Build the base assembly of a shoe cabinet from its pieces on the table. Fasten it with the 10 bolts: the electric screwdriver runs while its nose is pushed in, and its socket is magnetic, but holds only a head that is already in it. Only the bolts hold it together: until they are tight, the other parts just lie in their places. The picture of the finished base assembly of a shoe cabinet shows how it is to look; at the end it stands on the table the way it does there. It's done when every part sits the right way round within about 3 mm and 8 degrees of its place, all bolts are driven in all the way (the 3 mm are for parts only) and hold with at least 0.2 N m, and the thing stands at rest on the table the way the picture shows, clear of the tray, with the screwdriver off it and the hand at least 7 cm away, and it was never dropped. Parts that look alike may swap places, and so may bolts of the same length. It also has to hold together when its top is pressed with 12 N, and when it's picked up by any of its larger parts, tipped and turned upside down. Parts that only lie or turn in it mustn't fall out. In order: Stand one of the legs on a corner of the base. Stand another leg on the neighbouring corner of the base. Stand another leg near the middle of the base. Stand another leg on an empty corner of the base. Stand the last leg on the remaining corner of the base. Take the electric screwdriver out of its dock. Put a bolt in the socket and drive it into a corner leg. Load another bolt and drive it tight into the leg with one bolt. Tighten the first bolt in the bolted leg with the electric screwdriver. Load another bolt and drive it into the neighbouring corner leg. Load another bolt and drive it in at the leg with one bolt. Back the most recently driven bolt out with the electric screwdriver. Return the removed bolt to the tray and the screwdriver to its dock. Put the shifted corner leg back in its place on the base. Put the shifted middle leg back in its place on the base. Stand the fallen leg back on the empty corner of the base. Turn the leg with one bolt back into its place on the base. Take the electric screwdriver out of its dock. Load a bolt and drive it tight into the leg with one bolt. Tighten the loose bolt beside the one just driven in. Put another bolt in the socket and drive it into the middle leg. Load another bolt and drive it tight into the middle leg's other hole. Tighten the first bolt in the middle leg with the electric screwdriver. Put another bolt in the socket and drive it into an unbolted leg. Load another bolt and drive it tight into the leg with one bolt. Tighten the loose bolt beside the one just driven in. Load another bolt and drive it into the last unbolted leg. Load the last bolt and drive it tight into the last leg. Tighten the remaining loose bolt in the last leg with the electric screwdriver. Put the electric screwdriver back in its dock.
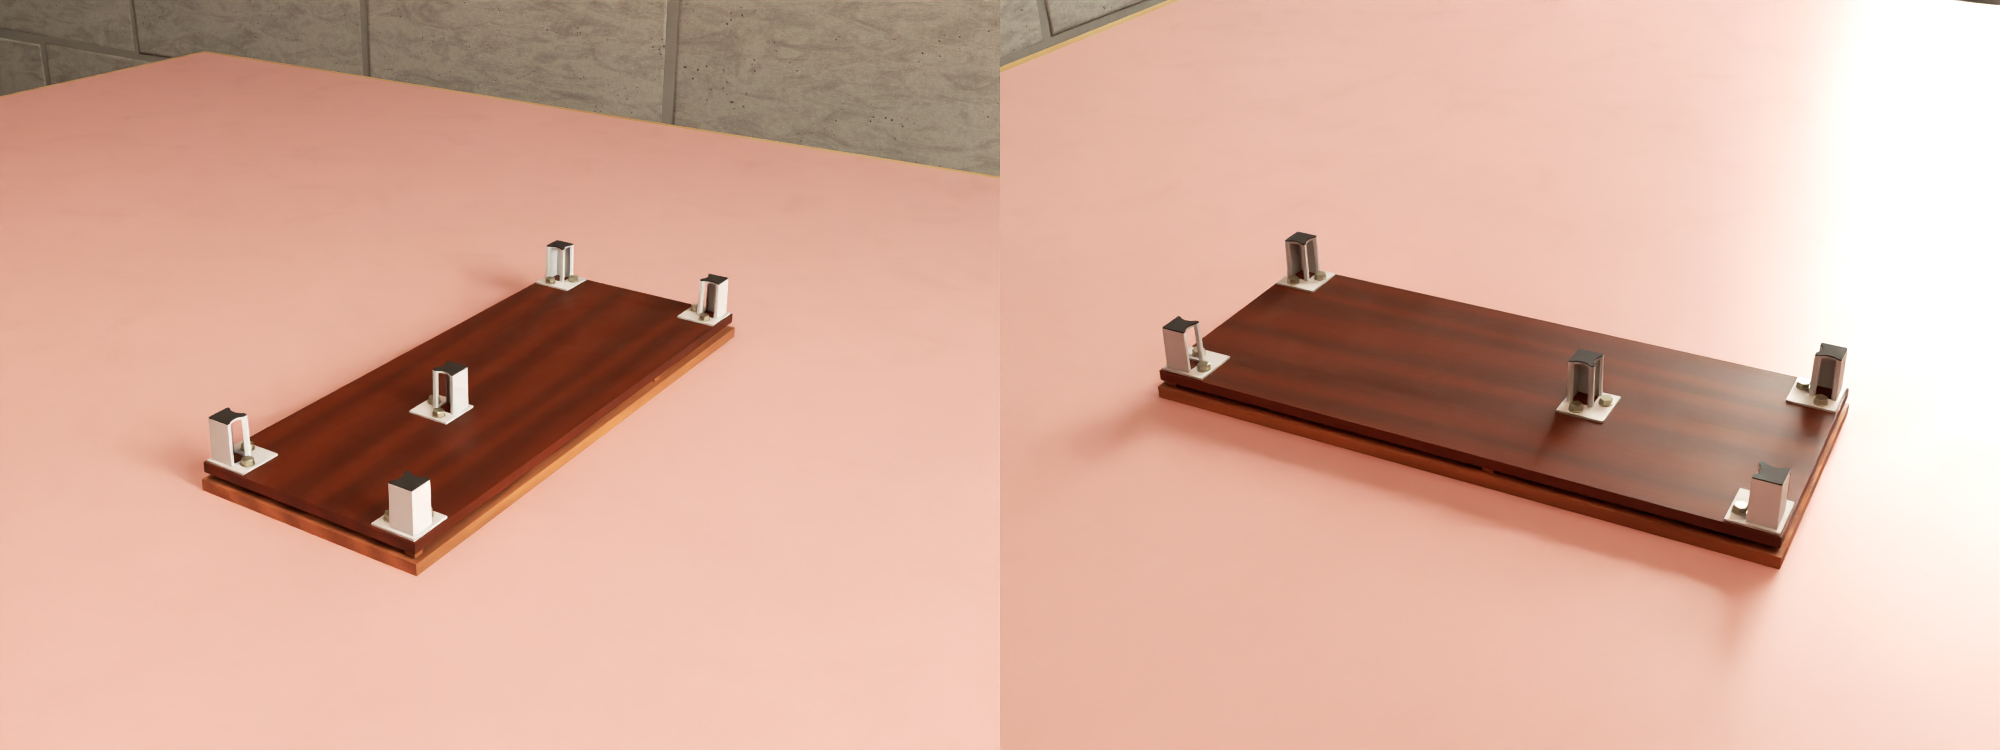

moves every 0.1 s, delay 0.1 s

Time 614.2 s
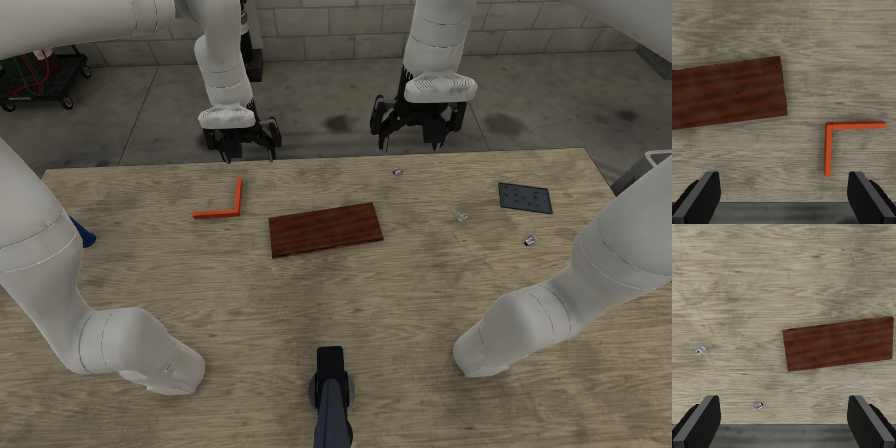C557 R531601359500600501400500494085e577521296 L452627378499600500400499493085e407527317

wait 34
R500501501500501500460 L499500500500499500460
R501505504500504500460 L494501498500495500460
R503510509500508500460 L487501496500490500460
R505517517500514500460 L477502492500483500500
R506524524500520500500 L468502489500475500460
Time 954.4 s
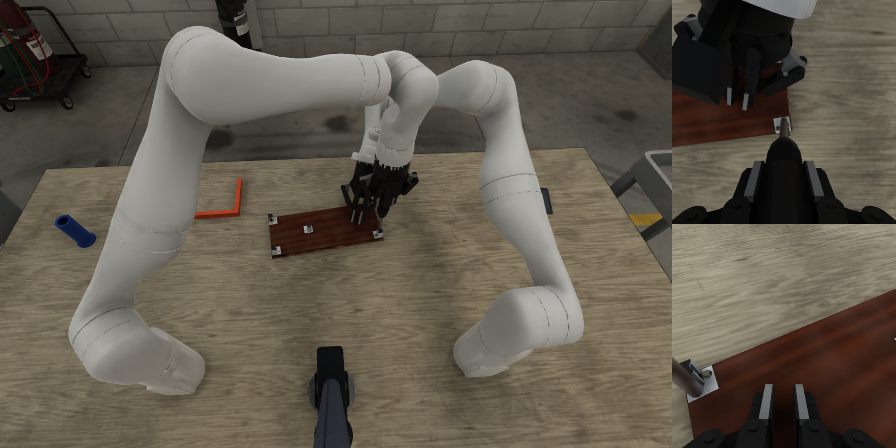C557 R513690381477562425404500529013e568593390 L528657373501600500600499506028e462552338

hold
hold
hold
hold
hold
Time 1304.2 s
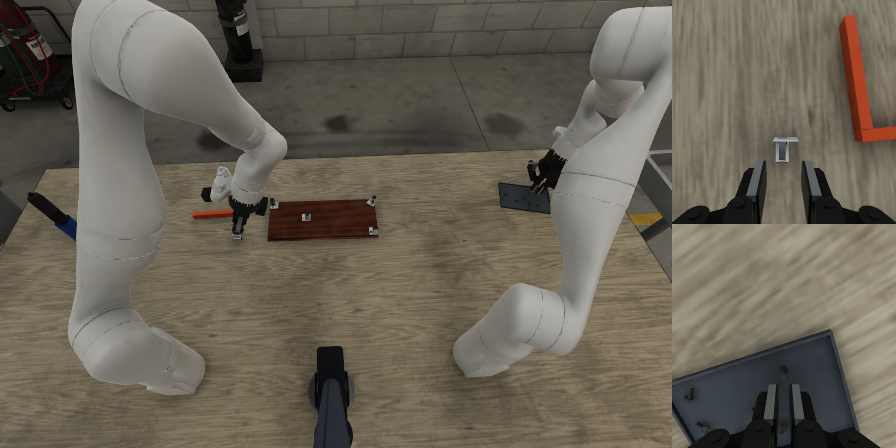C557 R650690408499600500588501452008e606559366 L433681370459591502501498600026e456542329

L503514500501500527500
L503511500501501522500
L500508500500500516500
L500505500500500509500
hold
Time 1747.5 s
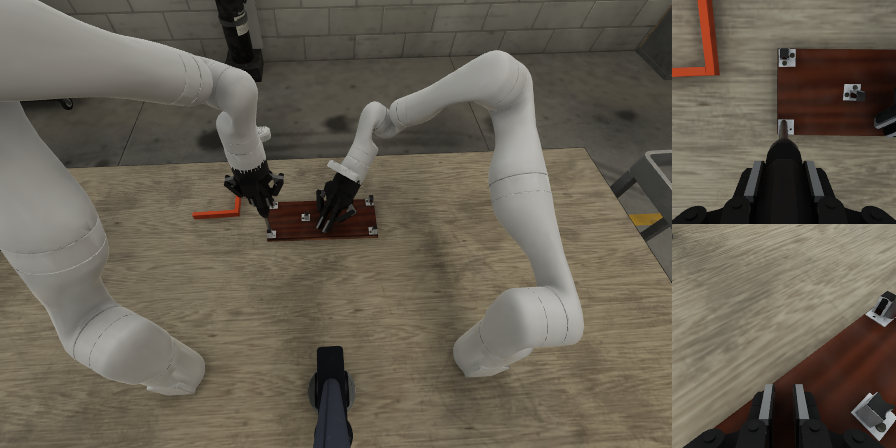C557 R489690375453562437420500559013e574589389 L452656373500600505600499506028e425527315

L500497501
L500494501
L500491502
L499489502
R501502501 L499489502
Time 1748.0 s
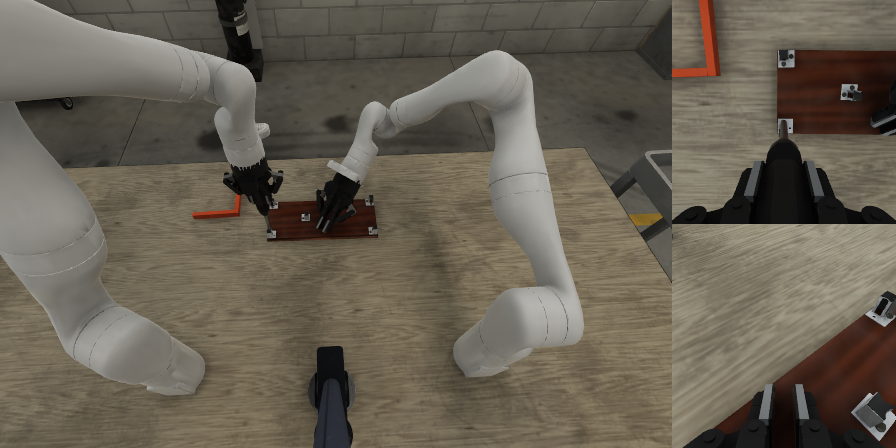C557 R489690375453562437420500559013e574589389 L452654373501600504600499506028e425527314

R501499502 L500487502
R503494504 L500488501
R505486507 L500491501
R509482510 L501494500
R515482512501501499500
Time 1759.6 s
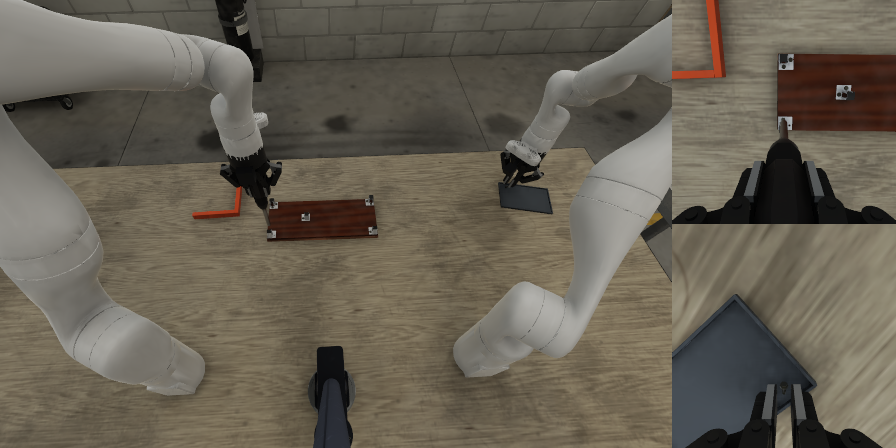C557 R630690414501600500436500577010e619556357 L452648374501600504600499506028e423526311

R500494501
R500499501
R500506499
R500506499
hold
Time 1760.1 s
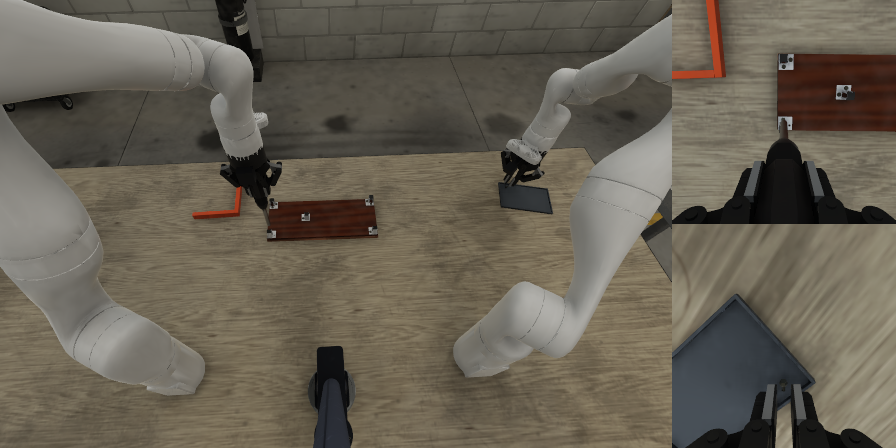C557 R630690414501600500436500577010e619556357 L452648374501600504600499506028e423526311

hold
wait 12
R500501500
R500503500
R500505500500498500500
R500507500
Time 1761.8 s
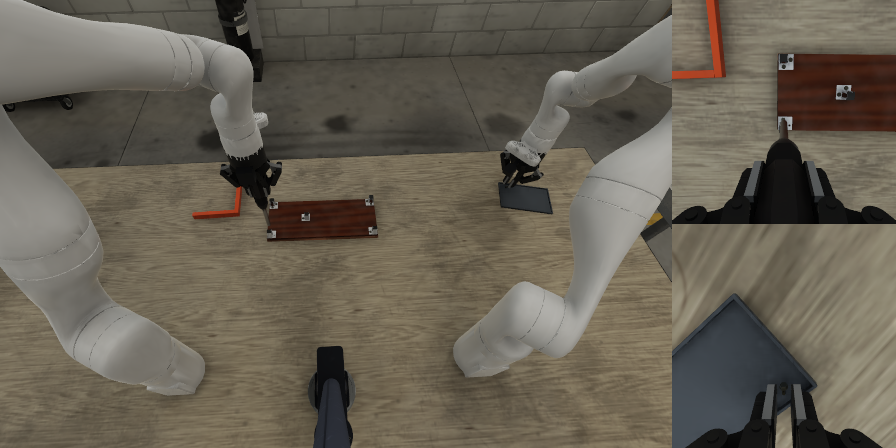C557 R630690414501600500436500577010e619557358 L452648374501600504600499506028e423526311

R500508500500498500500
R500509499
R500506500
R500505500
R500505500499500500490
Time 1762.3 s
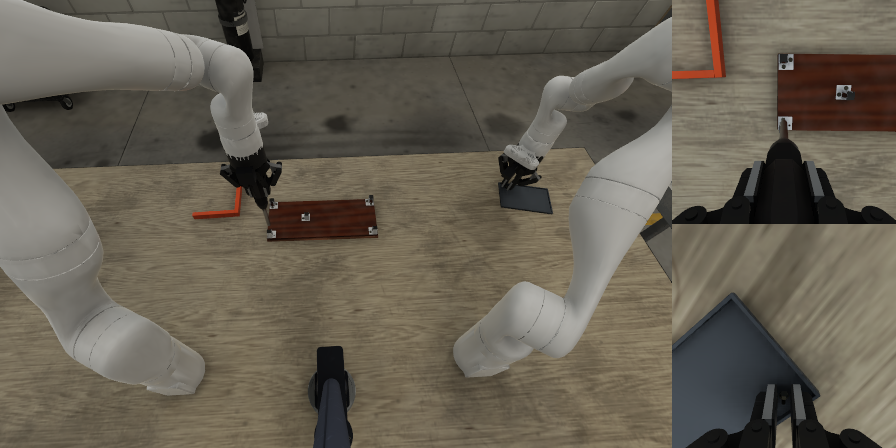C557 R630693414501600501434500575010e620558359 L453648374501600504600499506028e423526311

hold
hold
R501505499500500500500
hold
hold
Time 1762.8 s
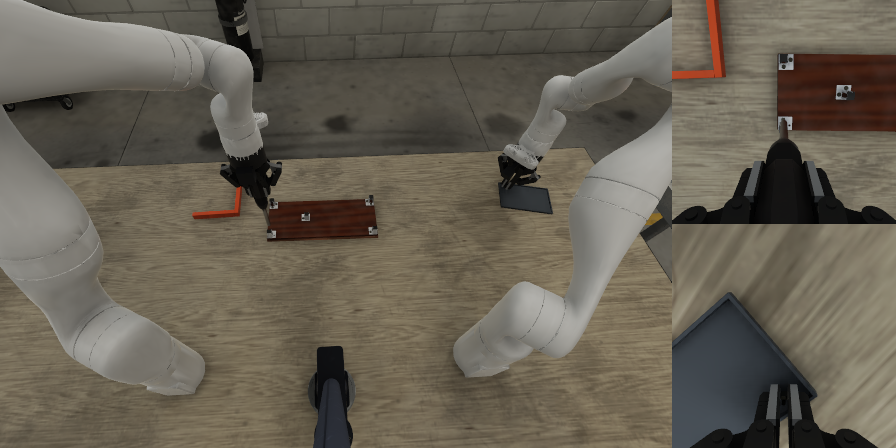C557 R630693415501600501434500575005e620558359 L452648374501600504600499506028e423526311

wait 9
R502504496
R503503493
R503503490
R503504488
R502503490
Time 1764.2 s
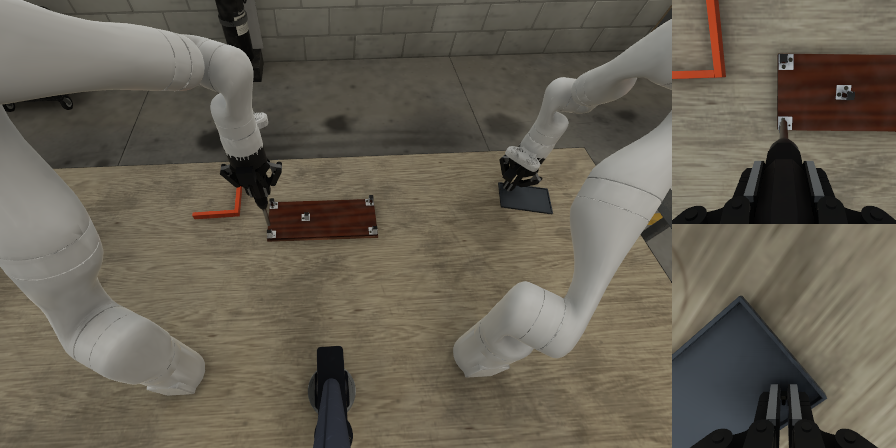C557 R631693413501600501434500575005e620558358 L453648374501600504600499506028e423526311

R501504492
R501504494499500500514
R500504496499500500505
hold
hold
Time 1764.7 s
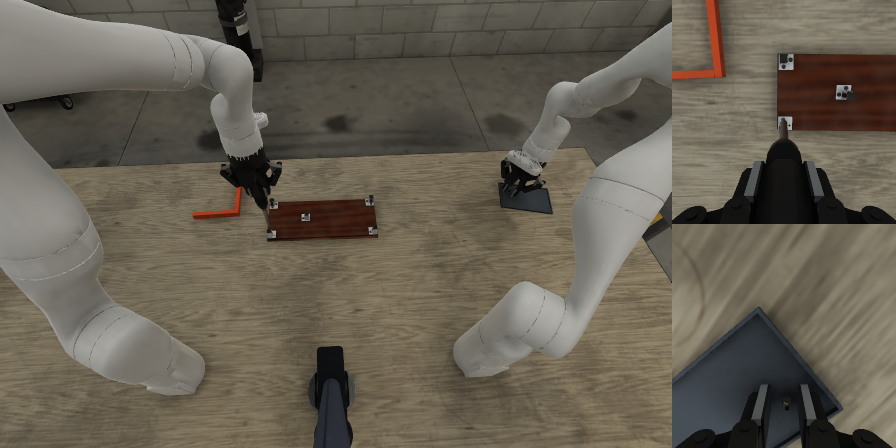C557 R631694410501600500434501575019e621557357 L452648374501600504600499506028e423526311

R500501500
hold
hold
R500499500
R500497500
R501495502
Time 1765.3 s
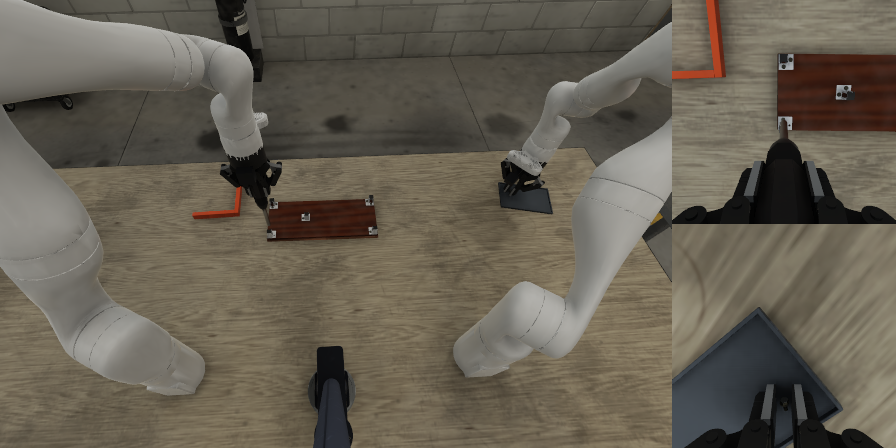C557 R631694410501600500434501575011e621557357 L452648374501600504600499506028e423526311

R503492504
R505493504
R506494504500500500503
R505497504500500500503
R503498503500500500503
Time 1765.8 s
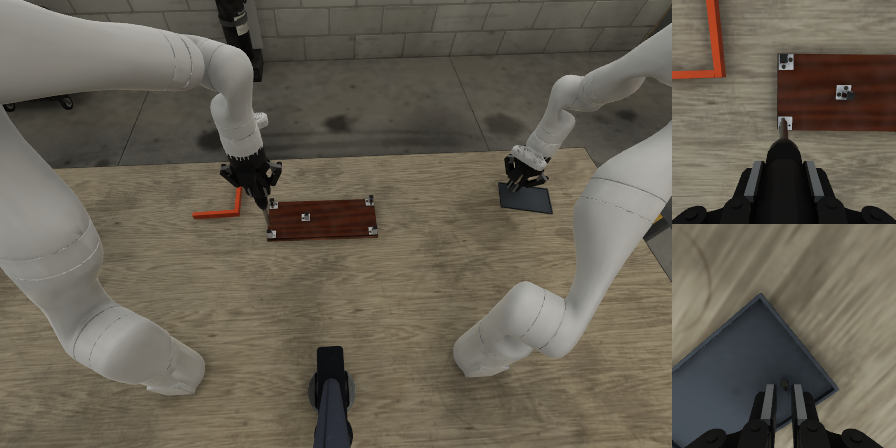C557 R634690412501600500434501575014e621556356 L452648374501600504600499506028e423526311

R501500501500500500495
hold
hold
hold
hold
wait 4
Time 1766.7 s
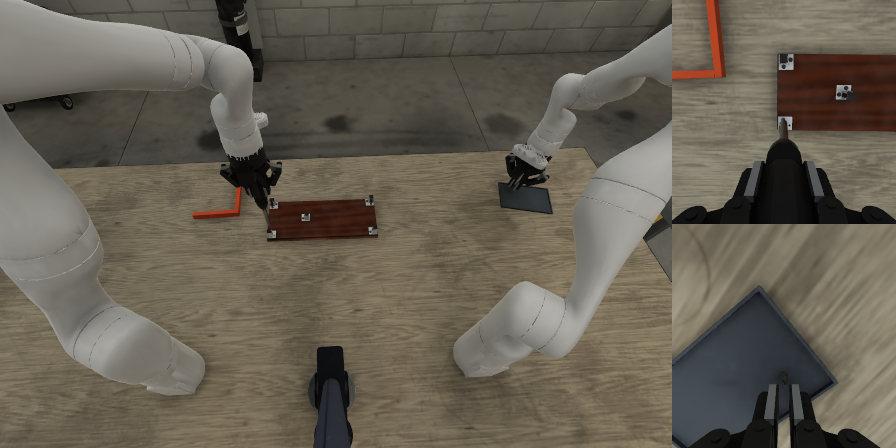C557 R634690412501600500434501575007e621557356 L452648374501600504600499506028e423526311

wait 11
R500500500500499500500
R501502500500495500500
R501505501500492500500
R500508501500491500500
R499509501500492500500
R500508500500495500500
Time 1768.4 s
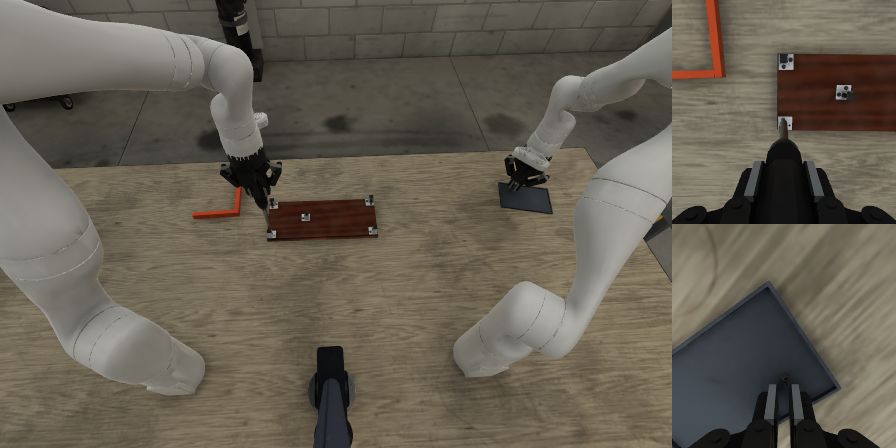C557 R634693412501600500426500567007e623559357 L452648374501600504600499506028e423526311

R500505500
hold
R500502501500500500495
hold
hold
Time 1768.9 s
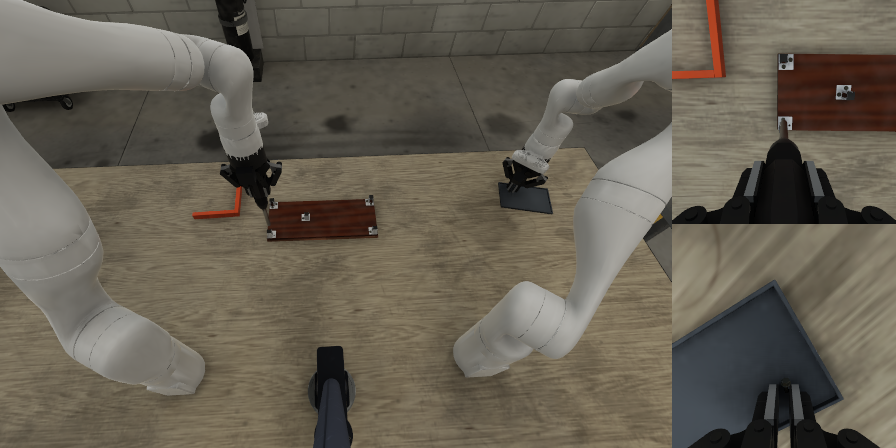C557 R634694412501600500424501565007e624559357 L452648374501600504600499506028e423526311

hold
hold
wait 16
R500499499 L505497501500502498500
R500496499 L512494502501505496500
R499489500 L523490503502509494500
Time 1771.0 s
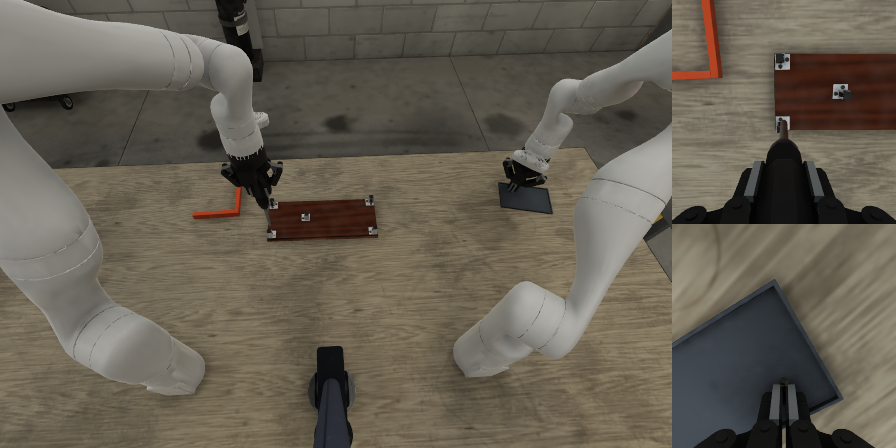C557 R634693412501600500424501565002e624559357 L455647374504600505600496503028e423526311

R496483501500501501500 L533486503503512491500
R488483498499502503500 L543482505505516488500
R479486494498504505500 L549480506506519487500
R468488491498505507500 L552479504507520486500
R458490488497507509500e493491494 L551478503508519486500
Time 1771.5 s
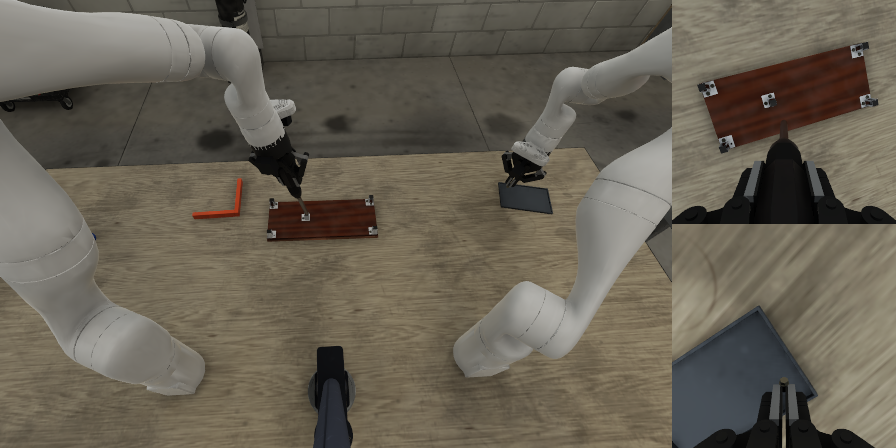C557 R627686411496600499427498568002e622555354 L475640376523597508595480476028e421525310

R451494484496508511500 L545483503508516488500
R448495485496509512500 L540490504507513490500
R447497484495509513500 L530500504505509492500
R446496486495508513500 L521506504503505495500
R446495486495508512500 L512509503502502498500
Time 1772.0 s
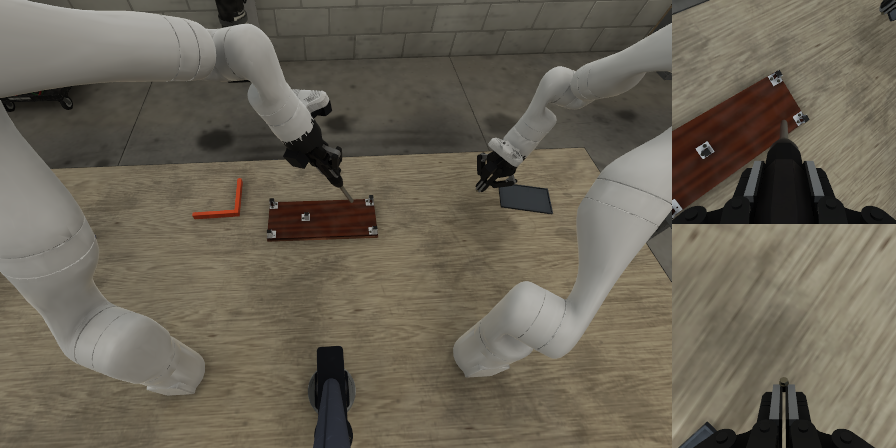C557 R598683403473596493441489580002e620552351 L496635378542590512581468450028e421526313

R444495487494509512500e496500502 L507508501501501499500
R443495487494509512500 L503504500
R444495486494508512500
R446495485493508512500
R447495485493508512500
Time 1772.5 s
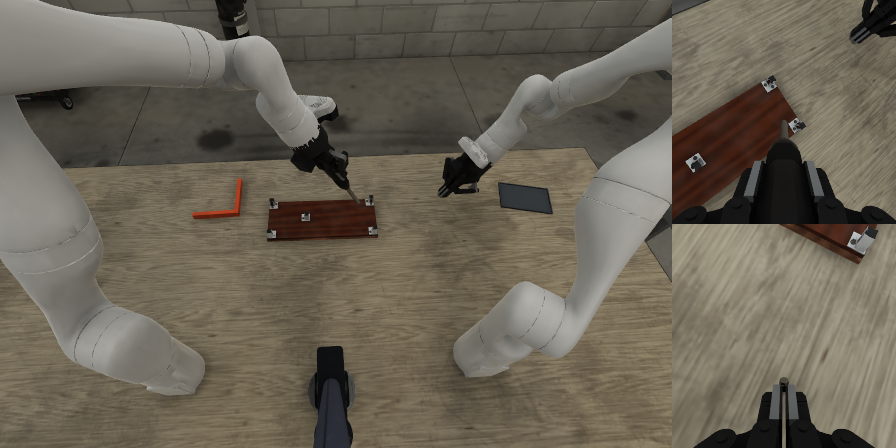C557 R571680396455589489455488589002e618551352 L498638378543589512580468449028e421527315

R447496484493507512500
R446497484492507512500e502511511
R444496485492507512500
R443495486492507512500
R448497487492506510500
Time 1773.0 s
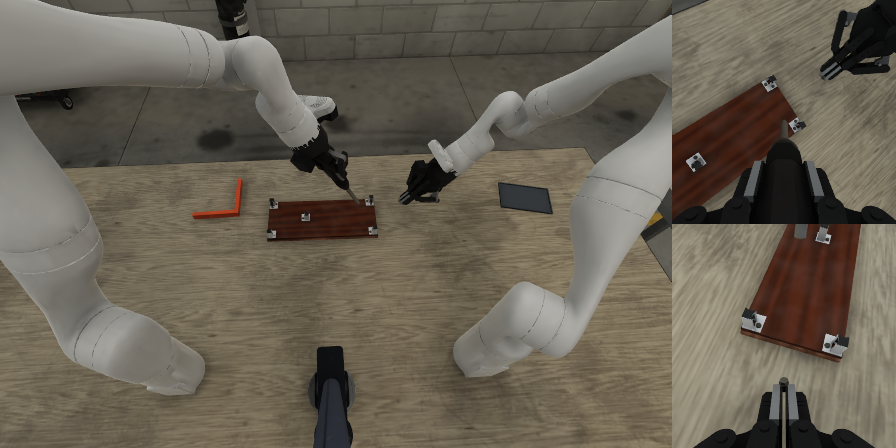C557 R539677388434574484471494595002e619557358 L498638378543589512580468449028e421527315

R454500488493505509500
R462503490495504507500e499517516
R472506493497503505500
R483506496
R491506497
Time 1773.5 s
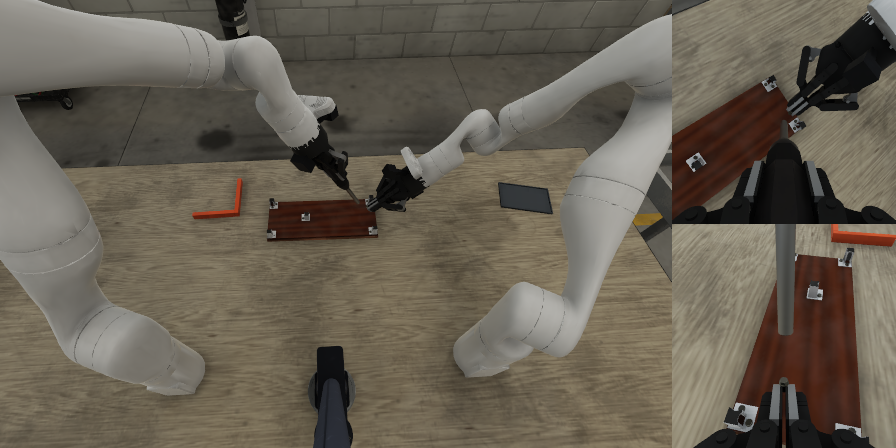C557 R522679384426565483477500597002e618564365 L498638378543589512580468449028e421527315

R496504500500500500500
R499502500
hold
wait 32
L500500500
L501501500
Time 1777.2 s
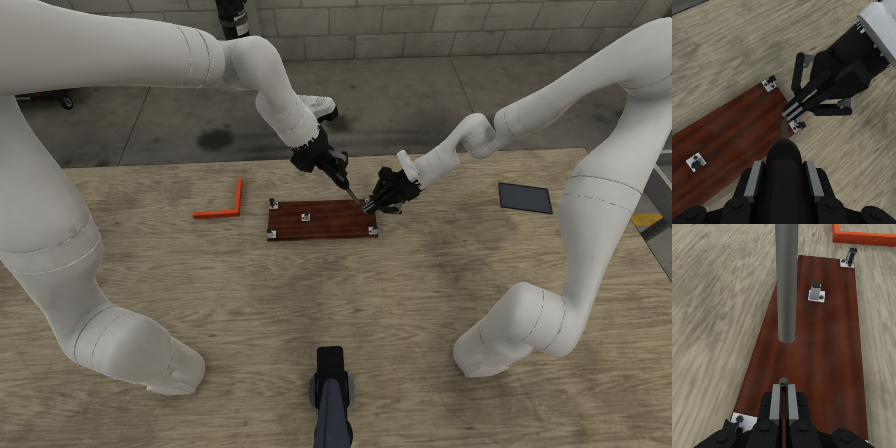C557 R520680383426565483477500597002e618566367 L498638378543589512580468449028e421527315

L502503500
L503505500
L504507500
L505509500
L505509500
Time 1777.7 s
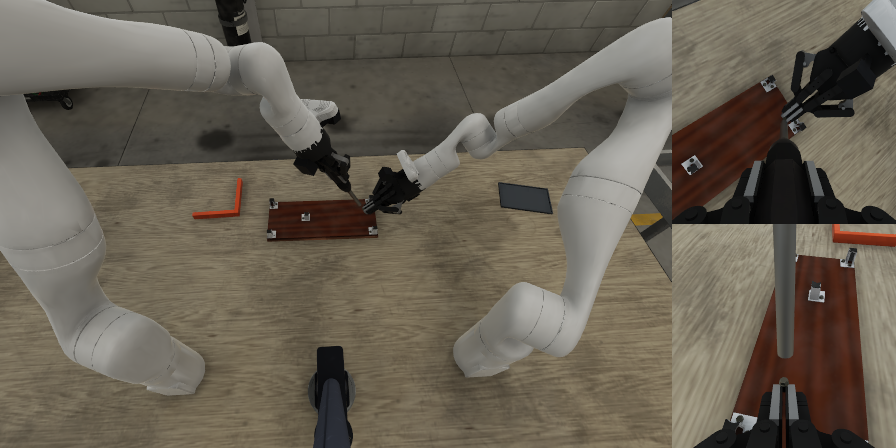C557 R520680383426565483477500597002e618566367 L499641378543589512580468449028e423527317

L504508500
L503505501
R500499500 L502503500
L501502500
L501502500
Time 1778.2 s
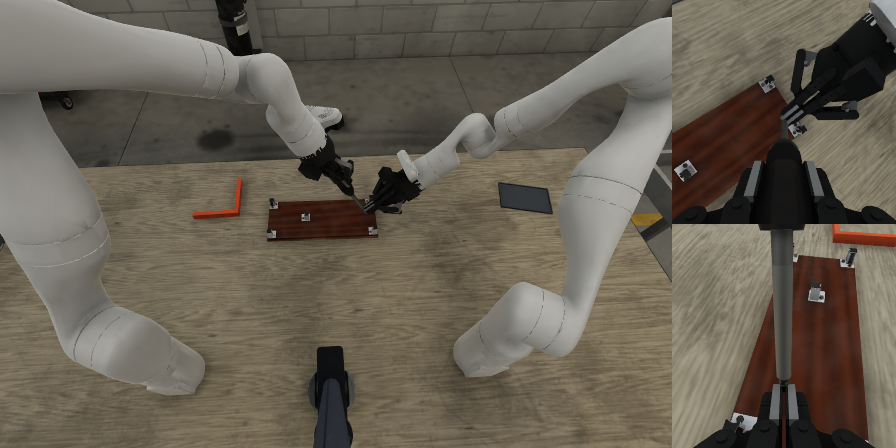C557 R520680383426565483477500597002e618566367 L501645379543589512580468450028e424529320

L501502501
L501501501
L501501501502505500500
L500500500507515501500
L500500500510522502500
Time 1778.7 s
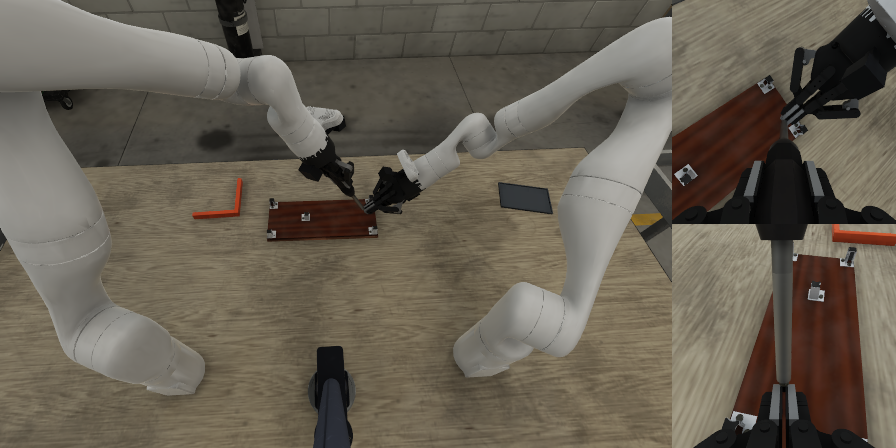C557 R520680383426565483477500597002e618566367 L502645379543589512577470444028e424529321

L500501500511524502500
L499500501510525502500
L499499501510525503500
L500499501510521503500
L501499500508516501500
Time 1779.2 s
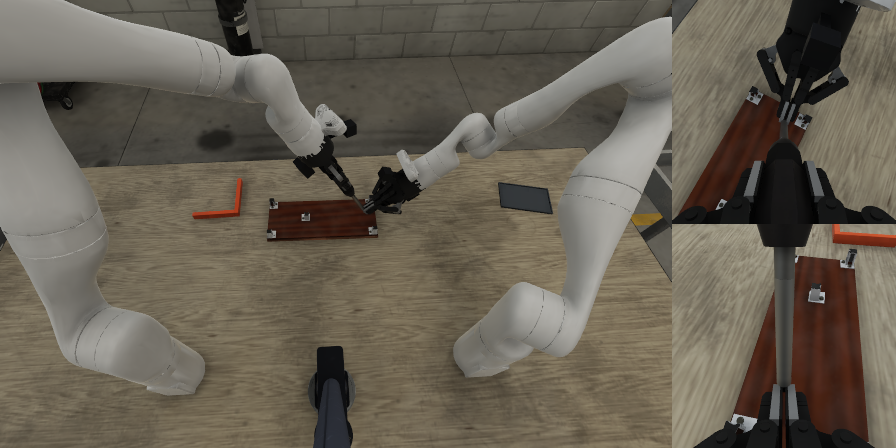C557 R520679383426565483477500597002e618566367 L502645379544589510542489410028e420530325

L500499500502505500500
L500499500495489499500
L500499500491479498500
L500499500490475497500
L500499500490475498500
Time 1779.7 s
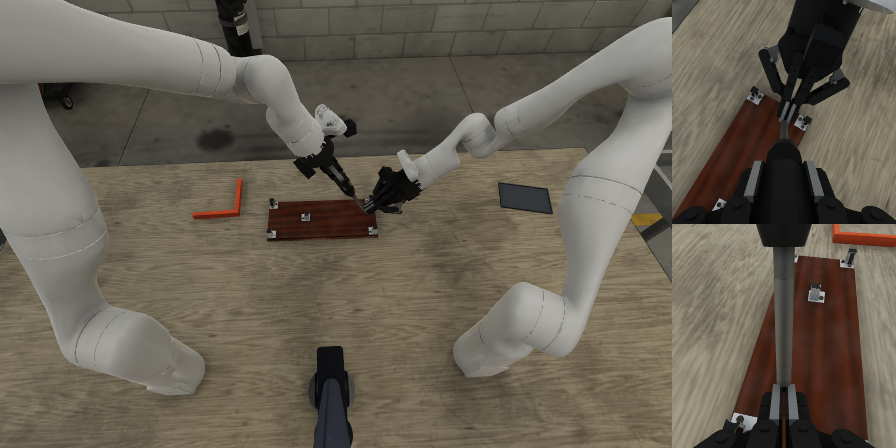C557 R520680383426565483477500597002e618566367 L502645379545589510554482418028e420530325

L500499500490476498500
L499500501489476497500
L499500501489475497500
L500499500490475498500
L500499499491476499500
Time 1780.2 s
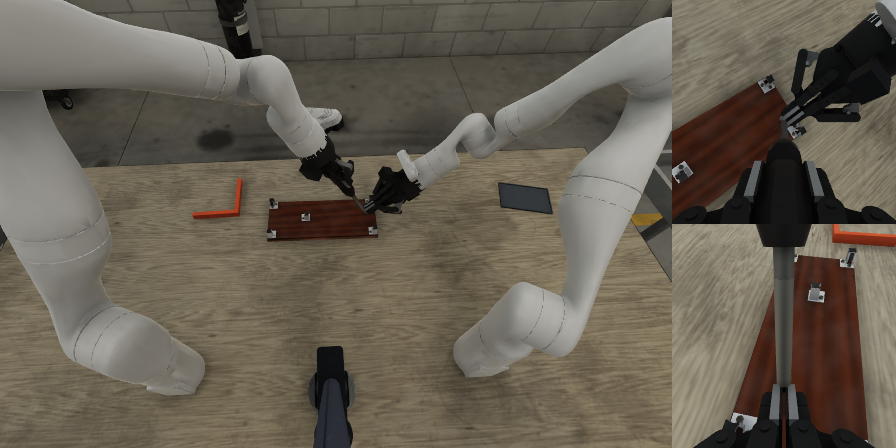C557 R520680383426565483477500597002e618566367 L502646379544589512583465455028e424529321

L499500500490476498500
L499500500489475498500
L500500501492481499500
L500500500497491500500
hold
